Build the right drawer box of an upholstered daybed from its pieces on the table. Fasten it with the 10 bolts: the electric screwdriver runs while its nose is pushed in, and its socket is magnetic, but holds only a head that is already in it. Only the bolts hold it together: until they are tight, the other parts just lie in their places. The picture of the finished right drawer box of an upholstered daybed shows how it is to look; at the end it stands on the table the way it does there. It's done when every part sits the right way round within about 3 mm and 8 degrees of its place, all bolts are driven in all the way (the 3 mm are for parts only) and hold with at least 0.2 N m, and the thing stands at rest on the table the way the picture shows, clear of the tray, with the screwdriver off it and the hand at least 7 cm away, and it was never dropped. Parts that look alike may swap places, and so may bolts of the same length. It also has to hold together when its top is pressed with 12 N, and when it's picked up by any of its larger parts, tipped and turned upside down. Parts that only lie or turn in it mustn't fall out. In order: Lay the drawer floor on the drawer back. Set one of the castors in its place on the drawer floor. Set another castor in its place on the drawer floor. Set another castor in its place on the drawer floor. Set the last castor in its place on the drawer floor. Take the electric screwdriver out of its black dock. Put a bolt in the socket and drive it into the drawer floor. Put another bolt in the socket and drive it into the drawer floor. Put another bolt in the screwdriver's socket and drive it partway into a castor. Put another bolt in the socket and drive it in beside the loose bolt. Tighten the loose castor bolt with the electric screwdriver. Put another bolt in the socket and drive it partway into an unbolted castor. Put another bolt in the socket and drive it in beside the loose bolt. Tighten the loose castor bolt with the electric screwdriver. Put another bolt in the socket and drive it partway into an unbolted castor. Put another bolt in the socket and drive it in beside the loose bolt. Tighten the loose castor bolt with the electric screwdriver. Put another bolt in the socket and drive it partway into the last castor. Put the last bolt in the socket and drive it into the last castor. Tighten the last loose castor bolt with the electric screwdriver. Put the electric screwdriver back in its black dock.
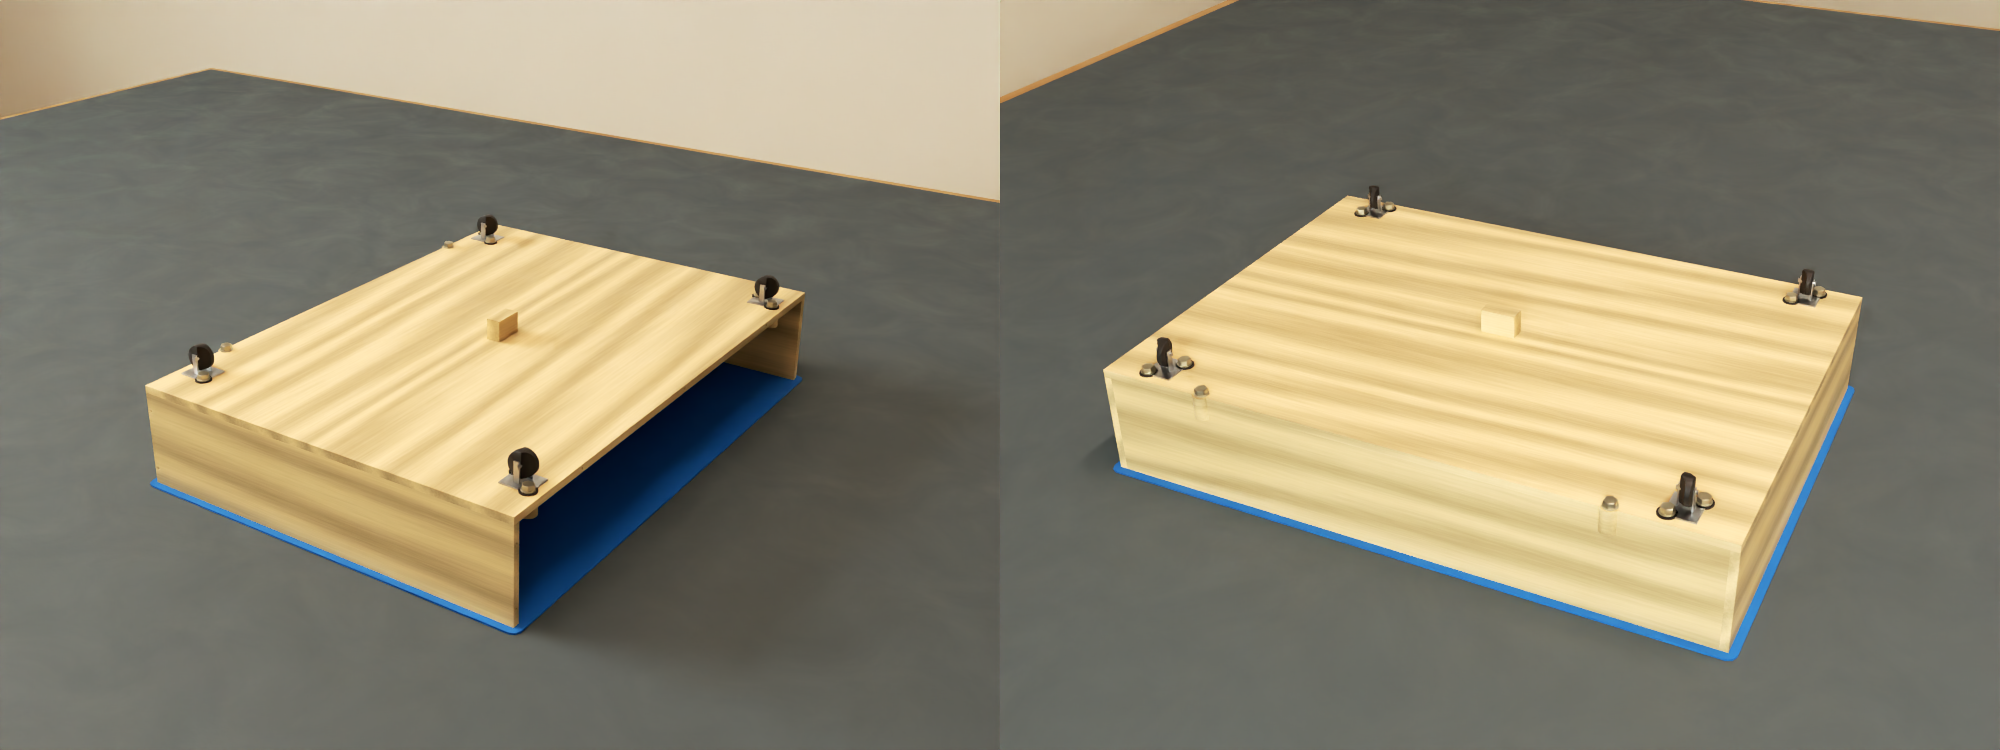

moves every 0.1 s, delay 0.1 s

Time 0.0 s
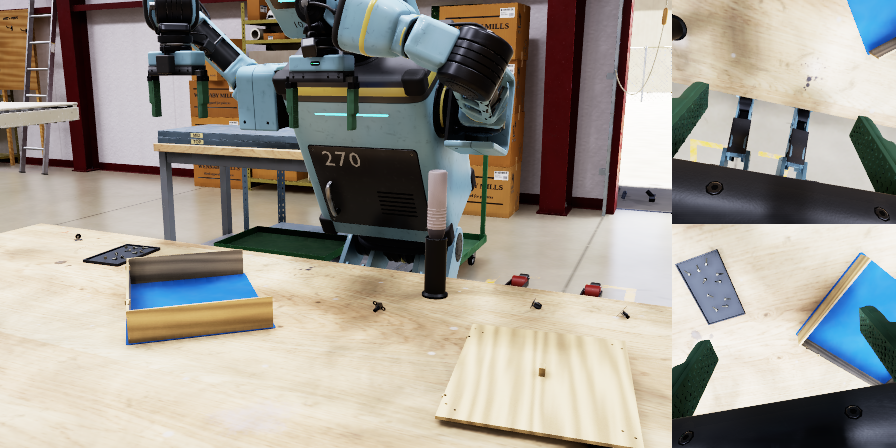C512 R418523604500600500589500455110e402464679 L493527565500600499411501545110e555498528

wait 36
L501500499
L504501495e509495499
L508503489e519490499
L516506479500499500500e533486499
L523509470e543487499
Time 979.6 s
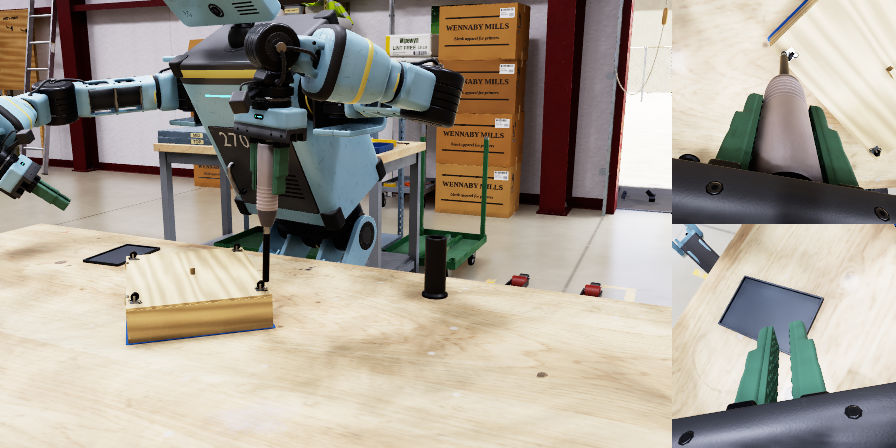C512 R358568599574563526523513403010e331518659 L473547511495600503422494562033e541511546

L499503501
L500502500
L500501500
L500501500
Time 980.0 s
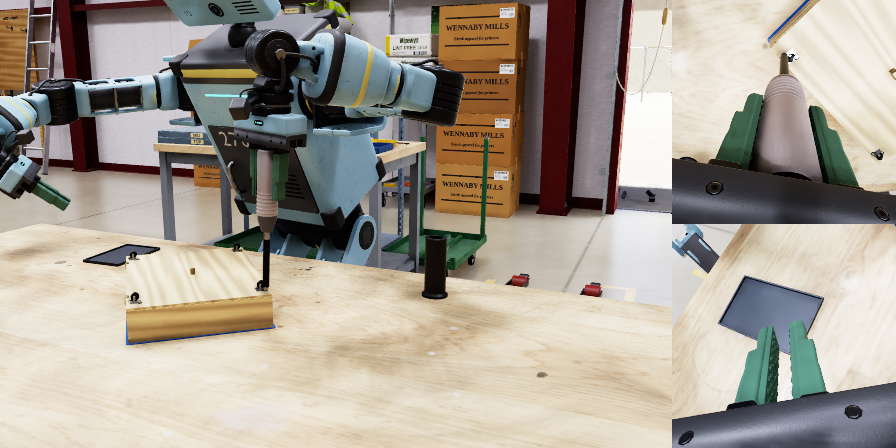C512 R358568599574563526523513403010e331518659 L473549511495600503422494562033e541511547

hold
hold
hold
hold
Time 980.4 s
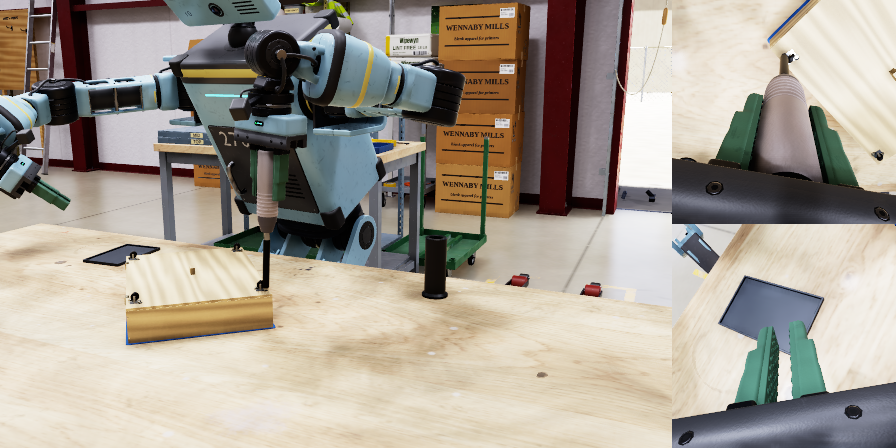C512 R358568599574563526523513403010e331518659 L473549511495600503422494562033e541511547

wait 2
L499503500
L499505500
L499506500
hold
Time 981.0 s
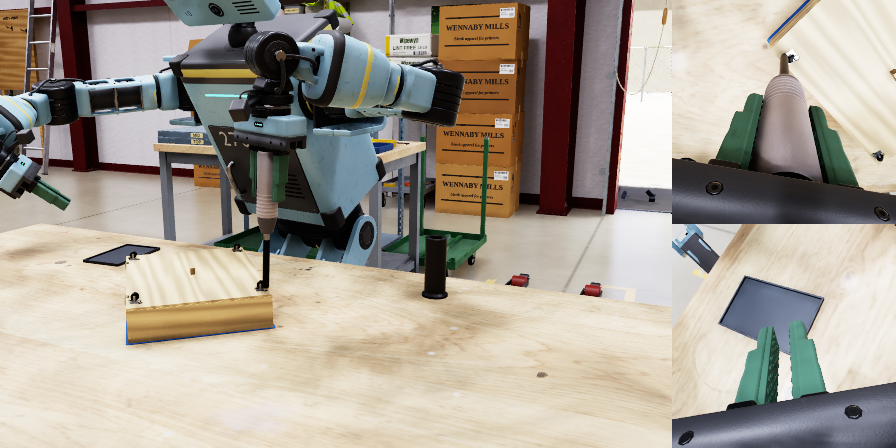C512 R358568599574563526523513403010e331518659 L473549511495600503422494562033e541511546

L499505501
hold
hold
hold
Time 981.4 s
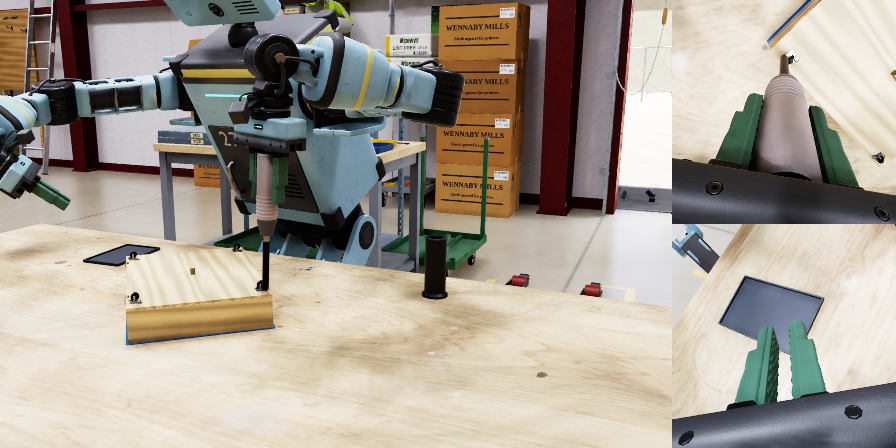C512 R358568599574563526523513403010e331518659 L472550511495600503422494562033e541512547

hold
hold
hold
hold
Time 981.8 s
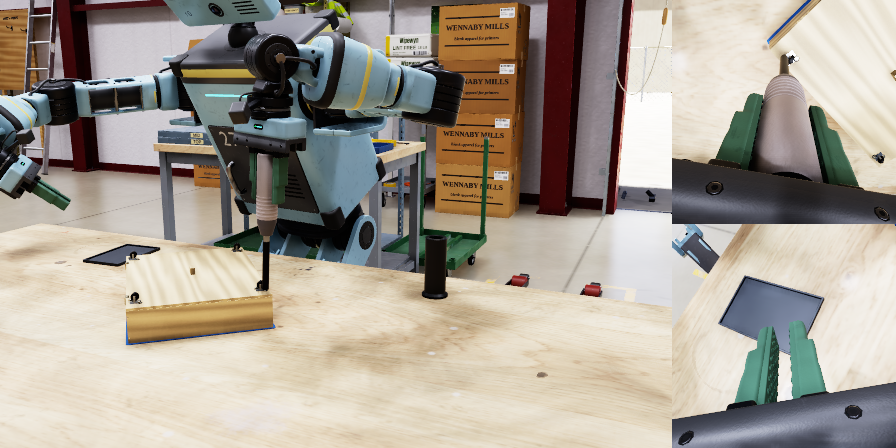C512 R358568599574563526523513403010e331518659 L472550511495600503422494562033e541512547

L501503501
hold
L500503500
hold
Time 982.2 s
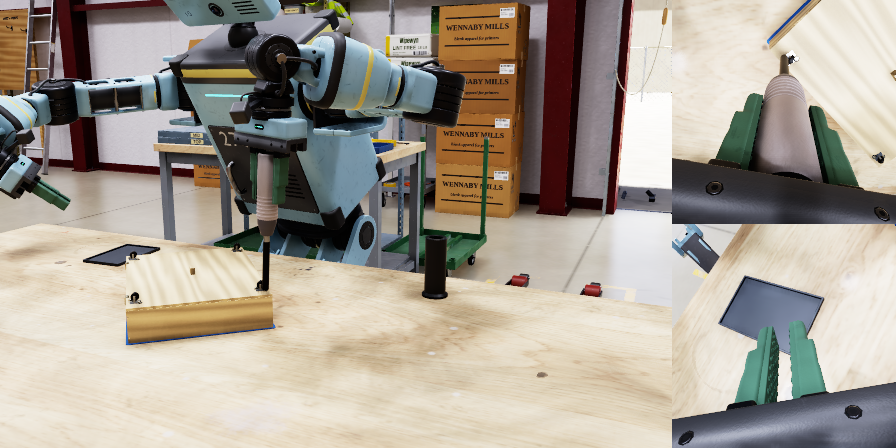C512 R358568599574563526523513403010e331518659 L473550511494600503422494562033e542512547

hold
hold
hold
hold
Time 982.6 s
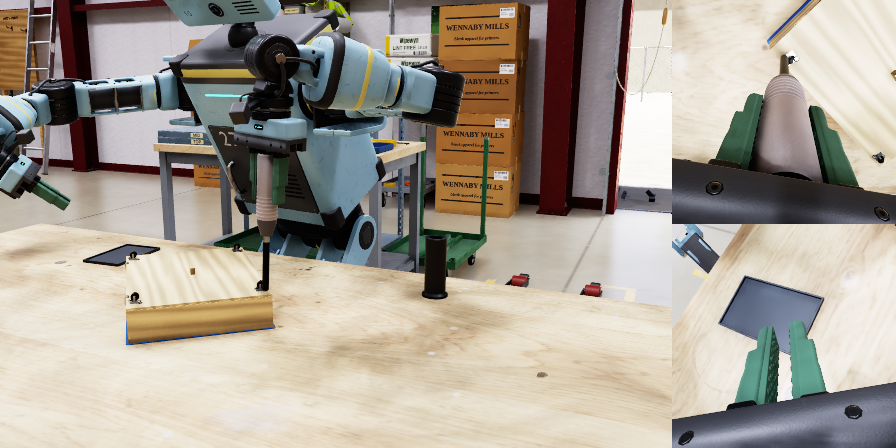C512 R358568599574563526523513403010e331518659 L473550511495600503422494562033e541512547

hold
hold
hold
hold
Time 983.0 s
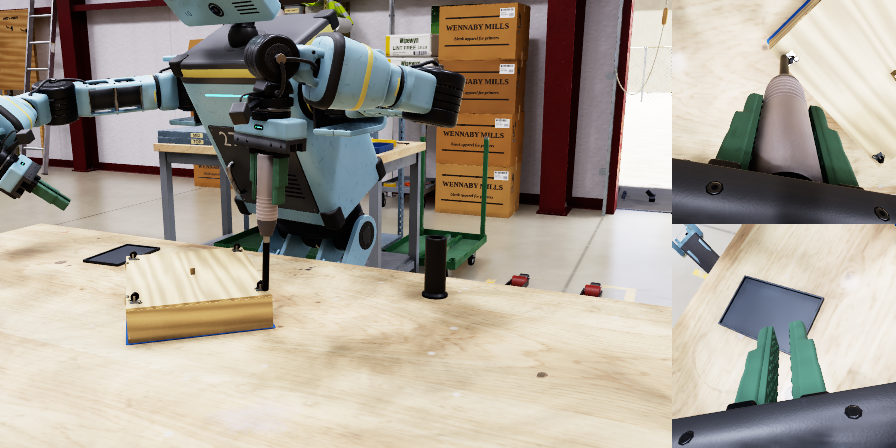C512 R358568599574563526523513403010e331518659 L473550511494600503421494562033e542512547

hold
hold
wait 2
L500501501
L500499501
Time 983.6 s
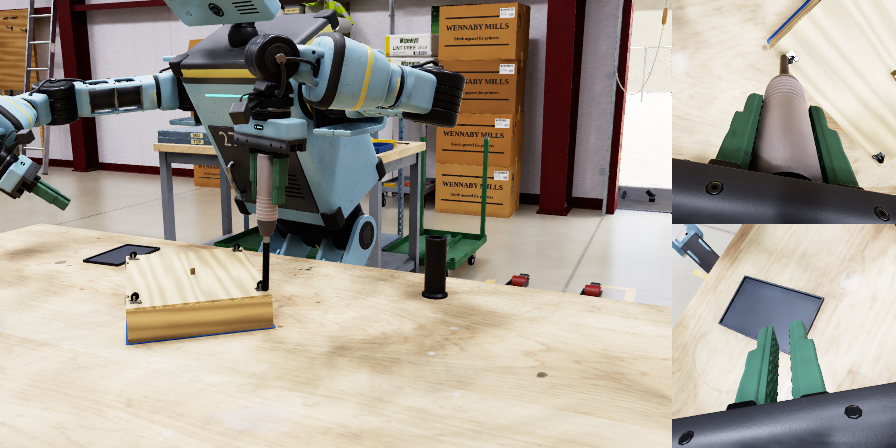C512 R358568599574563526523513403010e331518659 L473550511494600503422494562033e542512547

L498499498502500498500
L497500497503500498500
L502499502499500501500
L506498507495500504500
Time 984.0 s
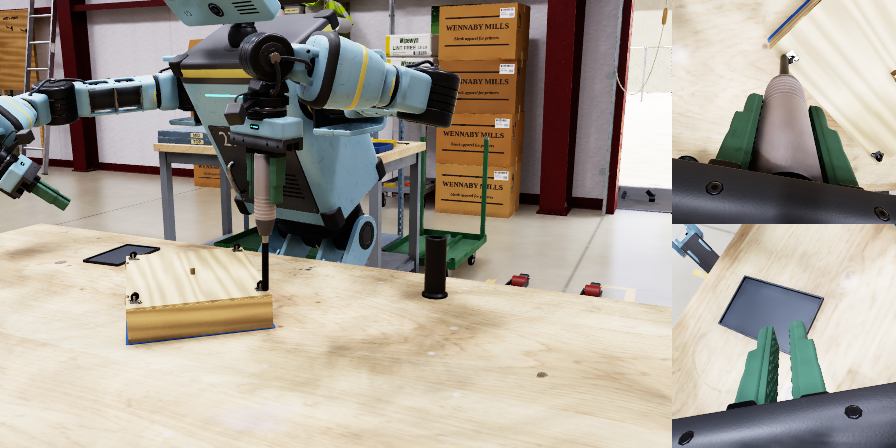C512 R357568599574563526523513403010e331518659 L472550510496600505422494562033e539512545

L502498502499500501500
L496497495505501497500
L498496500502501498500
L503495507496500502500
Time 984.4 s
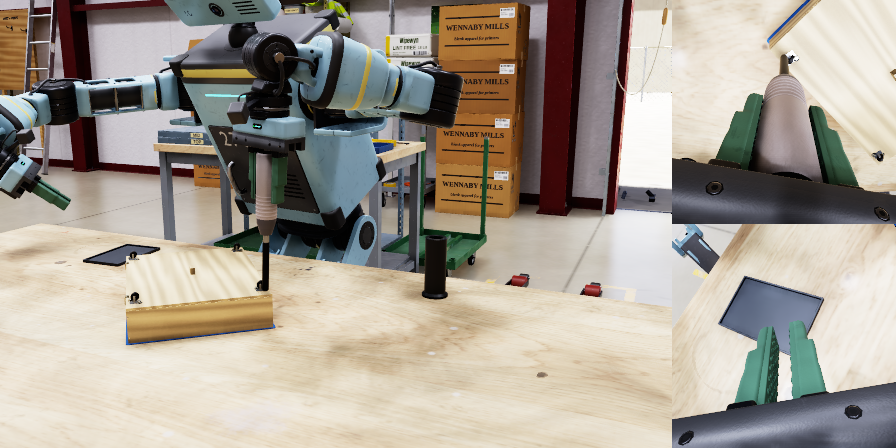C512 R357568599574563526523513403010e331518659 L472550510496600505422494562033e540512546

L501494503499499501500
L496495495505500497500
L496499495504501498500
L500499501499500502500
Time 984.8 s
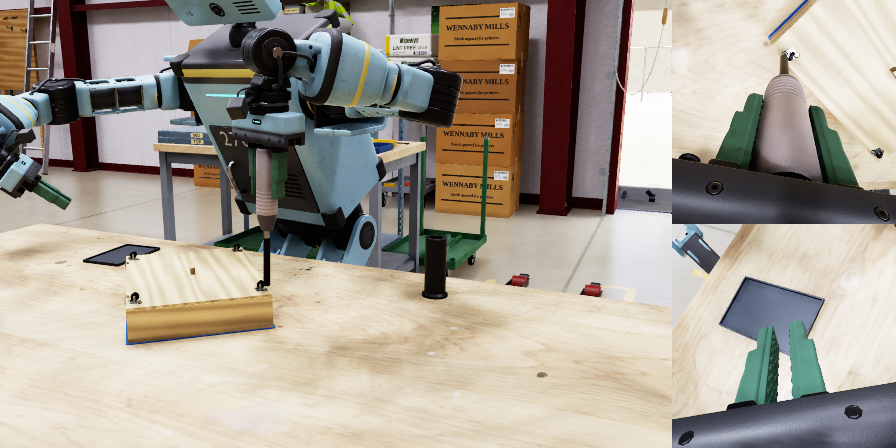C512 R358568599574563526523513403010e331517659 L472548511497600505422495562033e540511546

L503494504
L503490502
L501486500
L500485499
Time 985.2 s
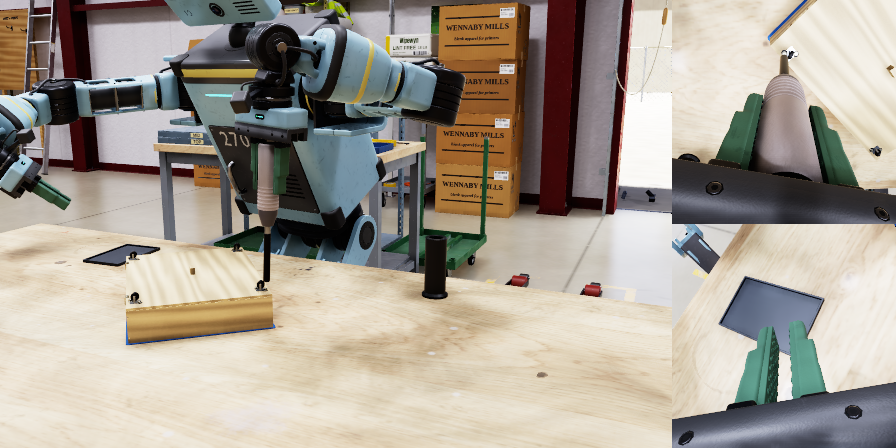C512 R358568599574563526523513403010e331518659 L473546511495600503422494562033e541511546

L501489500
hold
hold
hold
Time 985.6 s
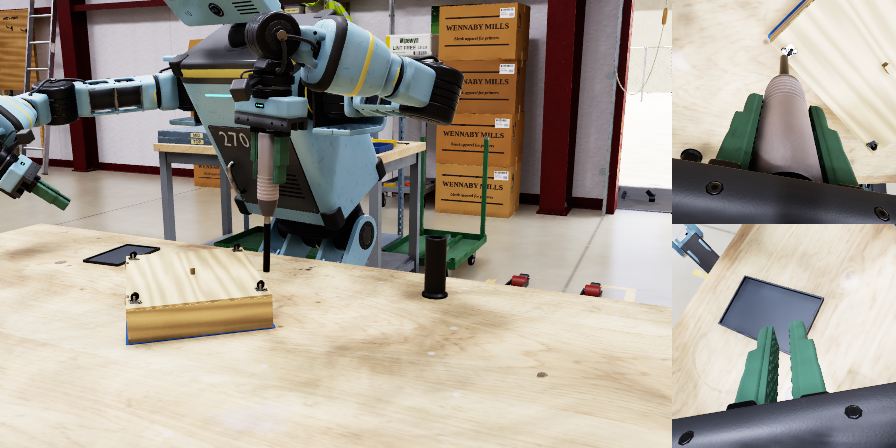C512 R358568599574563526523513403010e331518659 L473542511495600503422494562033e540510546

hold
L500499500
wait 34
L500496500
L500491500
L499484500
L499477500
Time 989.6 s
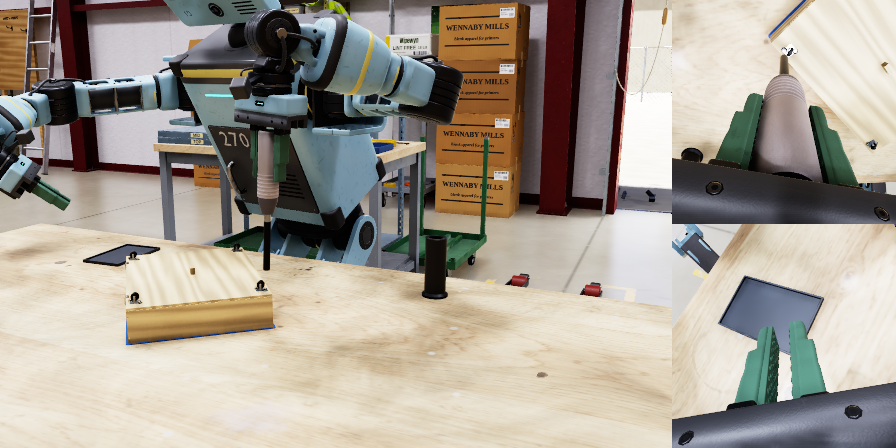C512 R358568599574563526523513403010e331518659 L473541511495600503422494562033e540510546

L499478500e496490499
L500485500
L500492500
hold
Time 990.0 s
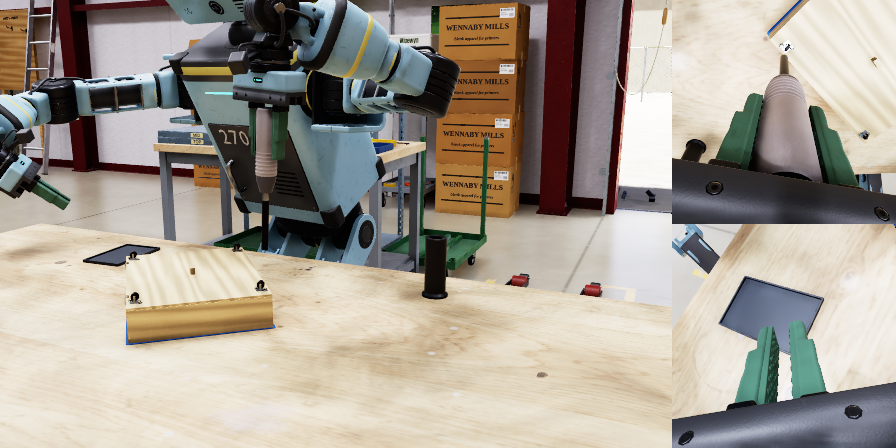C512 R357568599574563526523513403010e332517658 L473532511495600503422494562033e538506545

L500498500499500500500
hold
hold
L499499501
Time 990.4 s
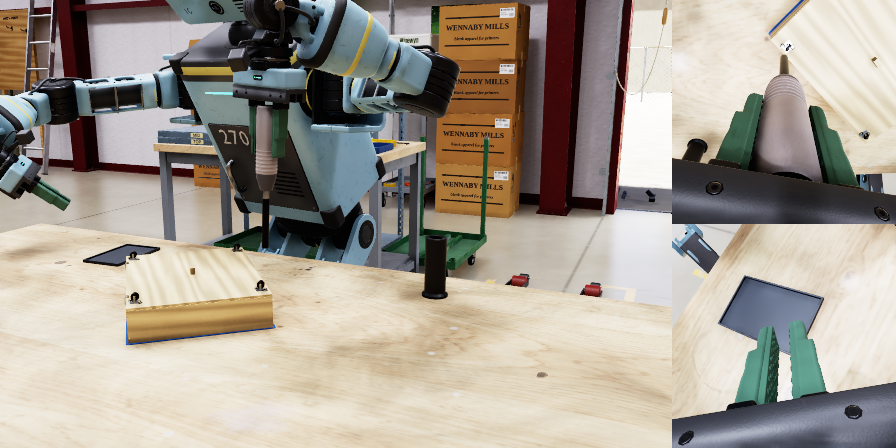C512 R358568599574563526523513403010e332517658 L473532511495600502422494562033e538506545

L496499505
L492499511500500501500
L485498522500500503500
L479497531501500504500
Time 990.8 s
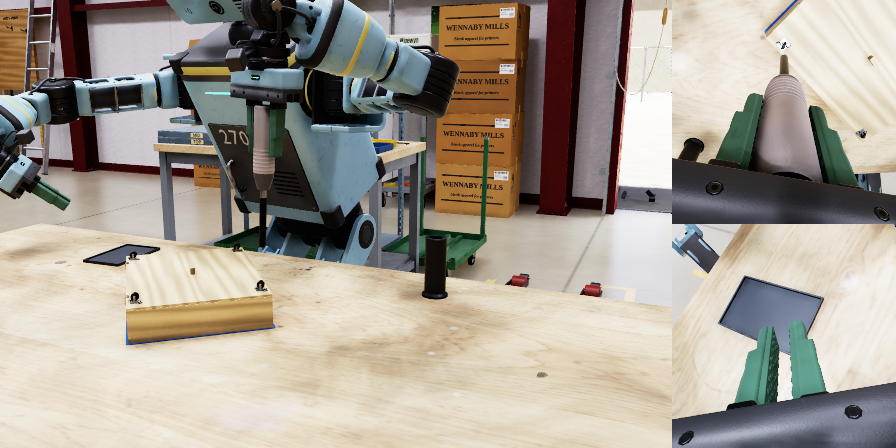C512 R358568599574563526523513403010e332517658 L471532513494600502422494562033e538506545

L476496537501500504500
L474497539500500504500
L472498540500500504500
L471499541501500504500e489497496
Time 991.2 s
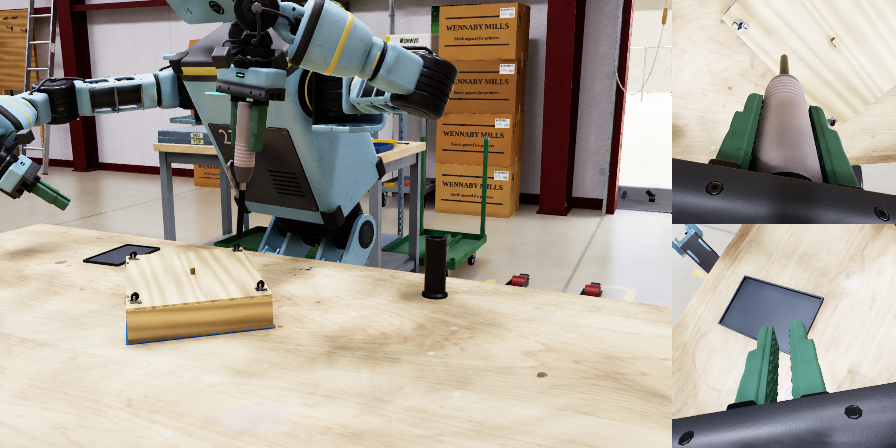C512 R357568599574563526523513403010e332517658 L461531529488599502422489562033e537507545

Re500500501 L472499541501500504500
L473498541500500505500e484496495
L473498541500500505500
L472494540500500505500
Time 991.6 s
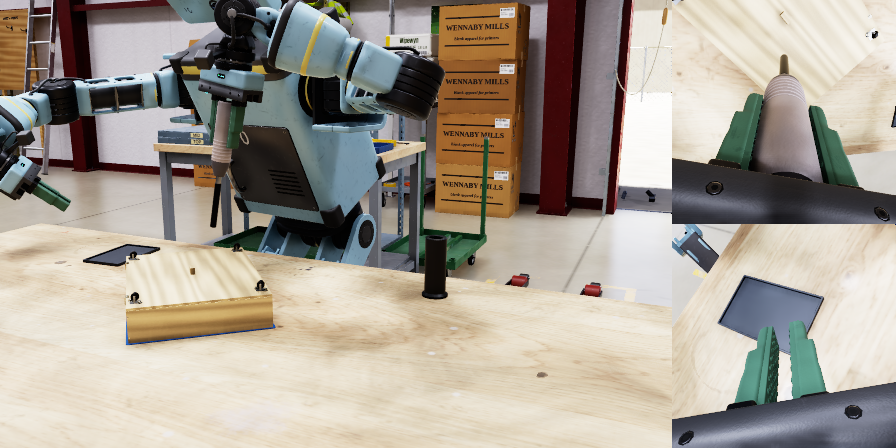C512 R358569599574562526523513404010e332517658 L449532547482598503423484562033e530506542

L472498539501500504500
L472497538500500504500e471493494
L473497539500500505500
L474497540501500505500
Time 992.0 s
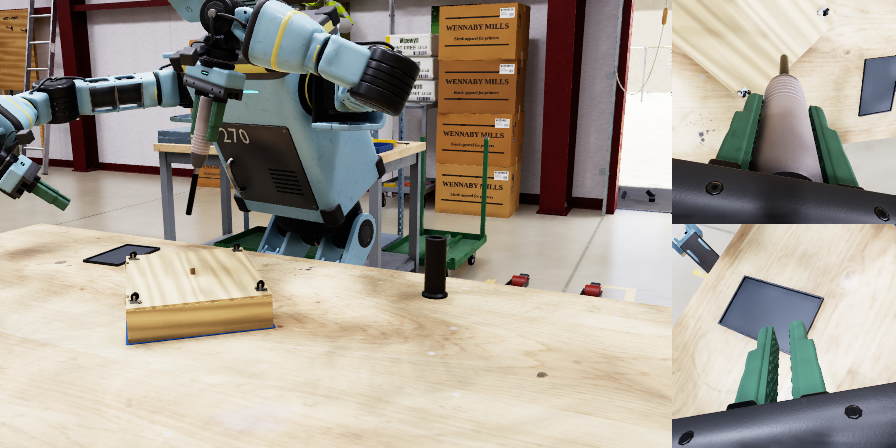C512 R357568599574563526523513403010e332517658 L436530564476597503424479562033e518504540

L474496539501500505500
L474497538500500504500
L475498536500500504500
L478500532500500504500e468492503
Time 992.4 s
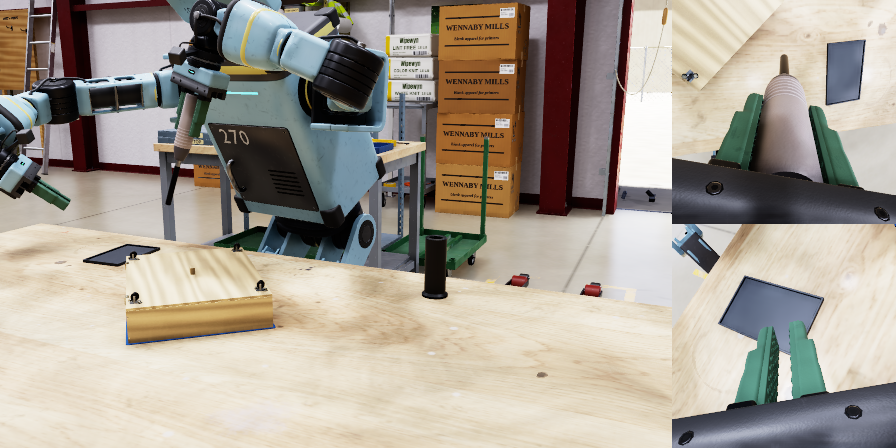C512 R358568599574563526523513403010e332517658 L425529582469595503425474561033e502501539

L486504520
L493507508
L497504502
hold
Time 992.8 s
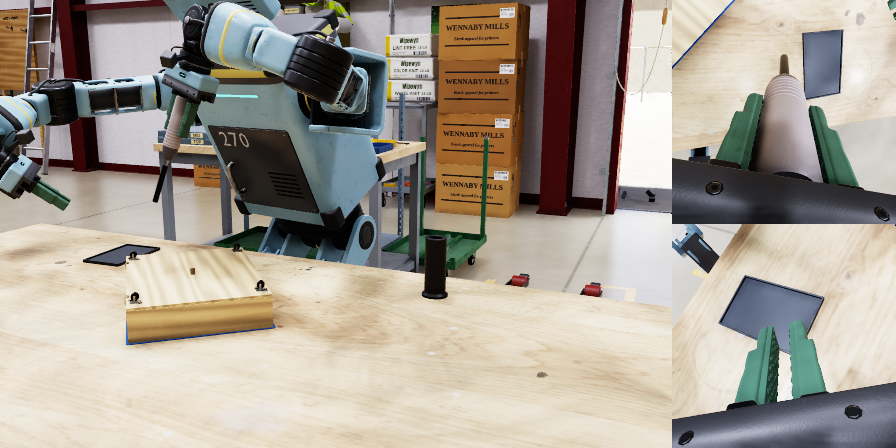C512 R357568599574563526523513403010e331517659 L418531591466594503426472561033e492500540

hold
hold
L500498499
R500499500
L500498500
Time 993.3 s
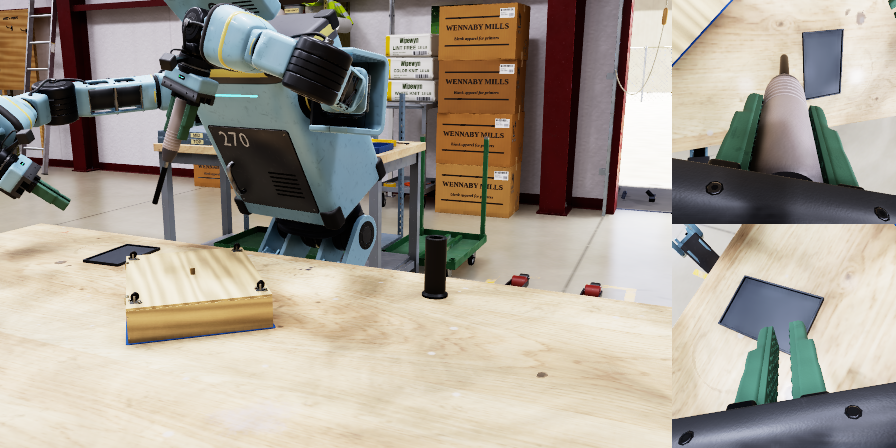C512 R357568599574563526523513403010e331518659 L418532591466594503426472561033e492500540

R500499500e497504502 Le497506499
Re495508503
L500500500
R500498500e496505502 Le498504500
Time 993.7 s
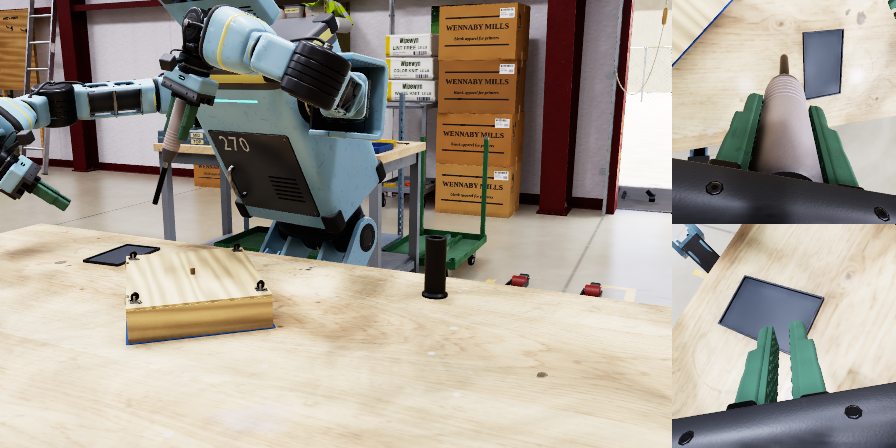C512 R358569599574562526523513404010e330520659 L418532591466594503426472561033e491503540

R500501500
hold
R500497499
hold
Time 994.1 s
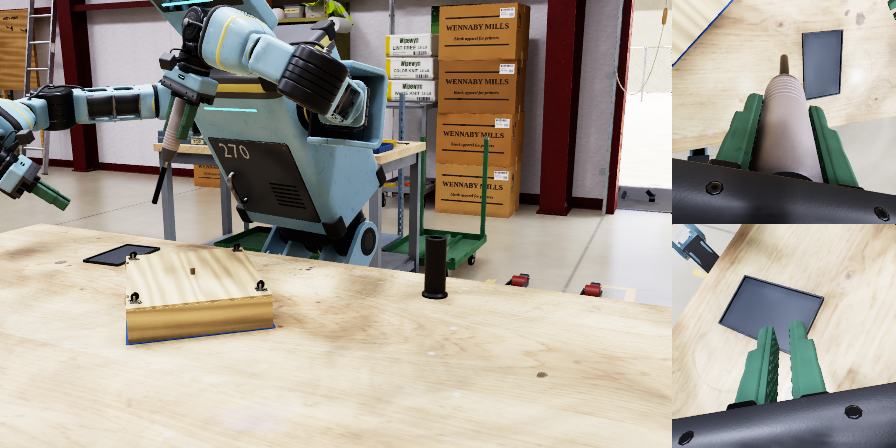C512 R357568599574563526523513403010e329521660 L418531591466594503426472561033e490504540

hold
R500501500
hold
hold
hold
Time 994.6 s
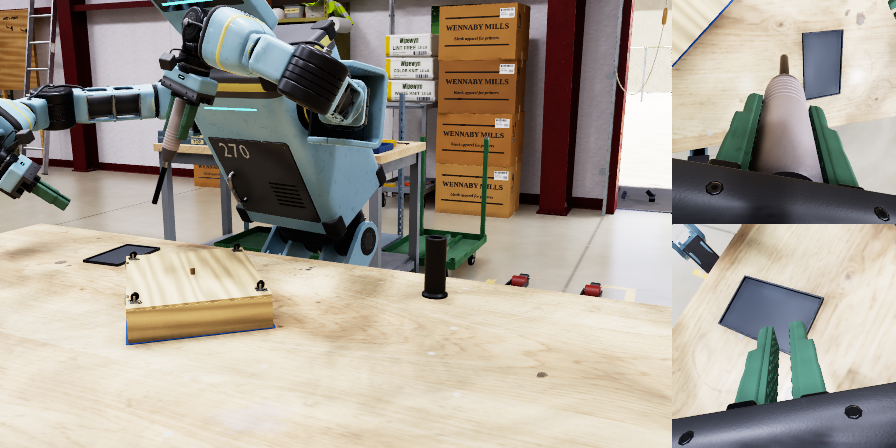C512 R357568599574563526523513403010e330521660 L418532591466594503426472561033e490504540

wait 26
L502500497
L506500492500500499500
L512501482500500498500
L519502470499500496500
L522502467499500495500
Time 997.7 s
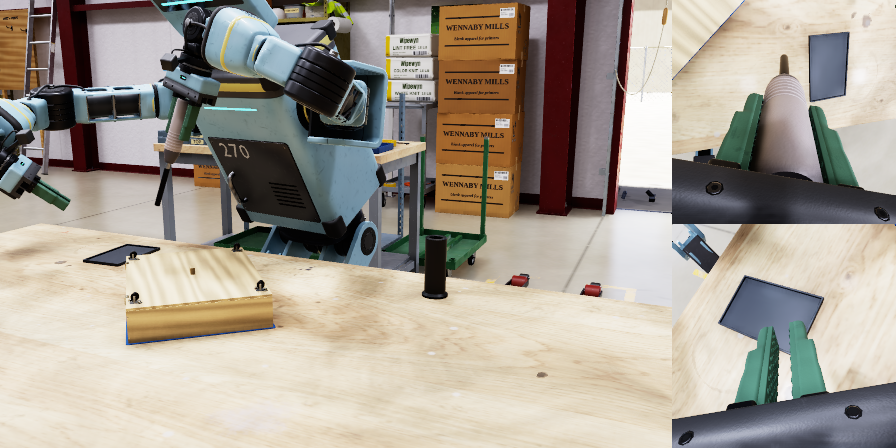C512 R357568599574563526523513403010e330521660 L420532587468595503426473561033e494505539

L520501471499500495500
L517501476499500496500
L516501477499500497500
L516502476499500497500
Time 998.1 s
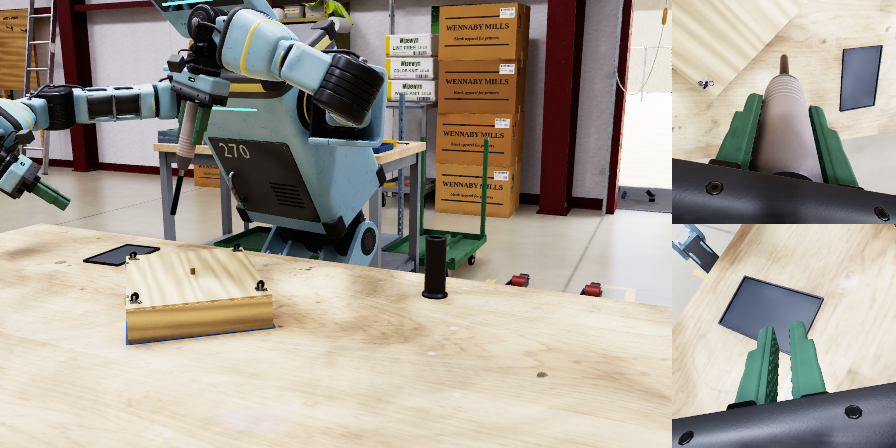C512 R358568599574563526523513403010e330521660 L429533574474597502424479562033e506508538

L515502475499500496500
L514501475499500496500
L514501476499500496500
L515501476499500497500
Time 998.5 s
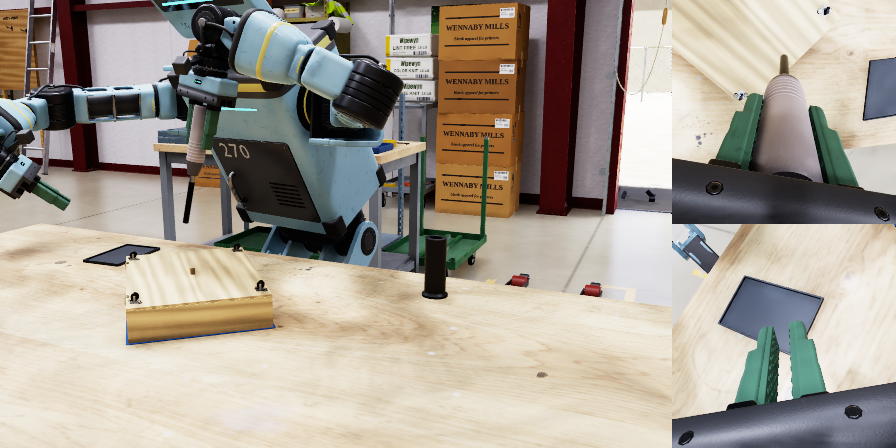C512 R357568599574563526523513403010e330521660 L436534563480598501423484562033e514510538

L515501475499499497500
L516501474499500496500
L515501475499500496500
L515501476499500497500e513499503
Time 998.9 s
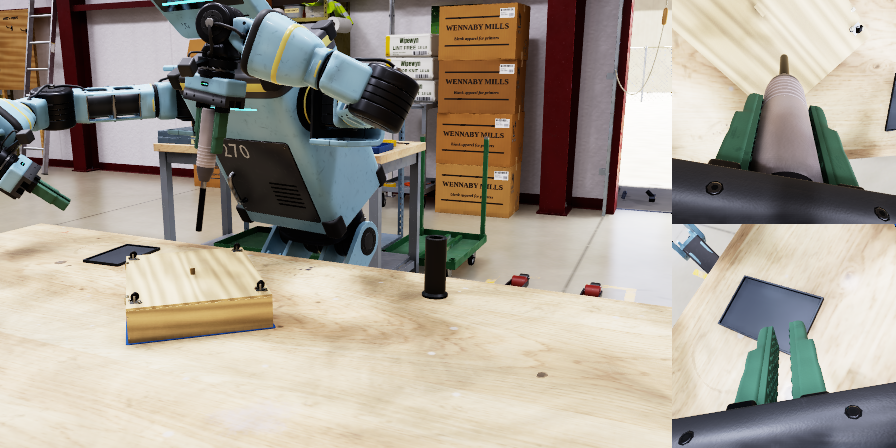C512 R358568599574563526523513403010e330521660 L442535552485599500423489562033e520512539

L516501476499500497500
L517500476499500496500e512497503
L516501476499500496500e512493504
L515500476499500497500
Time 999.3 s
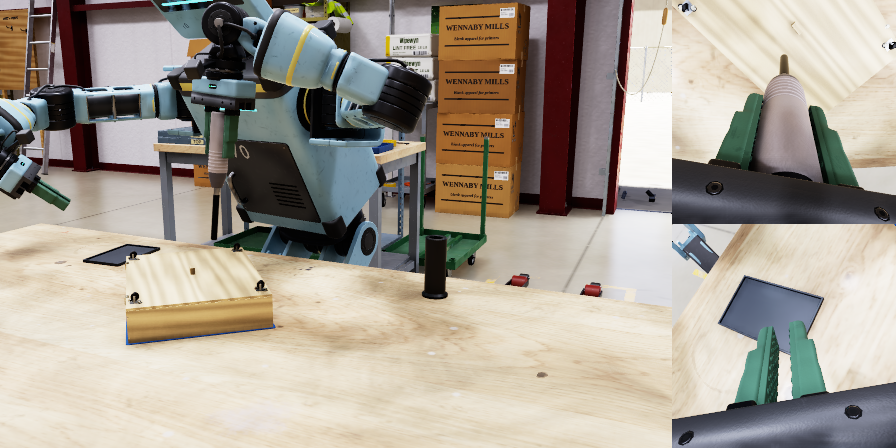C512 R358568599574563526523513403010e330521660 L450536541491600498422494562033e526511540

L514500476499500497500
L514501476499499496500
L514500476499500496500e506494502
Re498502501 L516502473499500496500
